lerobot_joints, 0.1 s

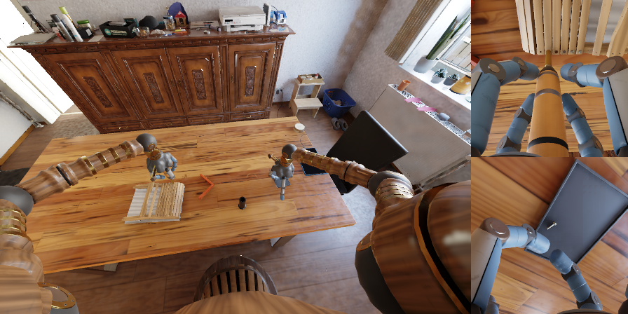R joints 62 60 -112 84 60 -68 135, 623 -376 35, -1 0 -100, -19 -98 0, 9, tips 0 -14 163, 146 0 157, 0 14 163, -144 0 159. L joints 55 71 -107 96 66 -72 -3, 679 303 177, 8 0 -100, -63 77 -5, 46, tips 0 33 179, 33 0 179, 0 -32 179, -32 0 179. Torso joints 515. Base. Camera 112 -11 992, 61 -9 -79, -14 -99 0
{"right_j1.pos": 62.1, "right_j2.pos": 59.8, "right_j3.pos": -112.1, "right_j4.pos": 84.2, "right_j5.pos": 59.9, "right_j6.pos": -68.3, "right_j7.pos": 134.9, "right_grip.pos": 4, "right_thumb_x.pos": 0.0, "right_thumb_y.pos": -13.9, "right_thumb_z.pos": 163.1, "right_index_x.pos": 145.9, "right_index_y.pos": 0.0, "right_index_z.pos": 157.3, "right_middle_x.pos": 0.0, "right_middle_y.pos": 14.3, "right_middle_z.pos": 162.8, "right_ring_x.pos": -144.3, "right_ring_y.pos": -0.1, "right_ring_z.pos": 159.2, "left_j1.pos": 55.5, "left_j2.pos": 71.4, "left_j3.pos": -107.5, "left_j4.pos": 96.3, "left_j5.pos": 65.5, "left_j6.pos": -72.2, "left_j7.pos": -3.4, "left_grip.pos": 24, "left_thumb_x.pos": 0.0, "left_thumb_y.pos": 33.1, "left_thumb_z.pos": 178.6, "left_index_x.pos": 32.8, "left_index_y.pos": -0.2, "left_index_z.pos": 178.9, "left_middle_x.pos": -0.3, "left_middle_y.pos": -32.5, "left_middle_z.pos": 179.0, "left_ring_x.pos": -32.5, "left_ring_y.pos": 0.1, "left_ring_z.pos": 178.8, "t1.pos": 515.1, "forward.pos": 0.0, "left.pos": 0.0, "turn_left.pos": 0.0}

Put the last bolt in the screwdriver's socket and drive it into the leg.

{"right_j1.pos": 62.0, "right_j2.pos": 59.8, "right_j3.pos": -112.1, "right_j4.pos": 84.2, "right_j5.pos": 59.9, "right_j6.pos": -68.3, "right_j7.pos": 134.9, "right_grip.pos": 5, "right_thumb_x.pos": 0.0, "right_thumb_y.pos": -13.9, "right_thumb_z.pos": 163.2, "right_index_x.pos": 145.6, "right_index_y.pos": 0.0, "right_index_z.pos": 157.7, "right_middle_x.pos": 0.0, "right_middle_y.pos": 13.8, "right_middle_z.pos": 162.8, "right_ring_x.pos": -146.8, "right_ring_y.pos": -0.1, "right_ring_z.pos": 156.8, "left_j1.pos": 55.0, "left_j2.pos": 71.4, "left_j3.pos": -107.3, "left_j4.pos": 95.5, "left_j5.pos": 66.9, "left_j6.pos": -73.0, "left_j7.pos": -4.2, "left_grip.pos": 23, "left_thumb_x.pos": 0.0, "left_thumb_y.pos": 33.2, "left_thumb_z.pos": 178.6, "left_index_x.pos": 32.5, "left_index_y.pos": 0.0, "left_index_z.pos": 178.9, "left_middle_x.pos": -0.2, "left_middle_y.pos": -32.3, "left_middle_z.pos": 179.1, "left_ring_x.pos": -31.8, "left_ring_y.pos": 0.1, "left_ring_z.pos": 178.2, "t1.pos": 515.0, "forward.pos": 0.0, "left.pos": 0.0, "turn_left.pos": 0.0}
